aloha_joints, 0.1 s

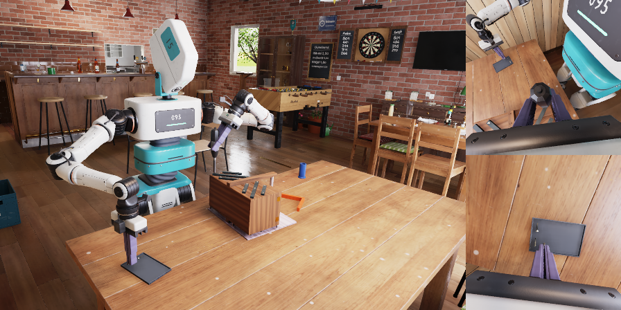R joints 53 57 -59 87 -109 88 -76, 484 -381 794, 1 1 -100, 98 20 1, 2. L joints 76 52 -49 126 -61 88 153, 304 91 1071, -15 -55 -82, -97 26 0, 34. Torso joints 346. Base. Camera 1385 -744 1457, -72 63 -30, 65 76 4
[1.331, 0.912, -0.861, 2.197, -1.071, 1.542, 2.668, 0.27, 0.927, 1.001, -1.027, 1.526, -1.896, 1.530, -1.335, 0.01, 0.346, 0.000, 0.000, 0.000]

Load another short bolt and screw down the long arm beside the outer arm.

[1.320, 0.917, -0.865, 2.201, -1.079, 1.535, 2.660, 0.19, 0.934, 1.022, -0.984, 1.583, -1.832, 1.536, -1.276, 0.00, 0.346, 0.000, 0.000, 0.000]
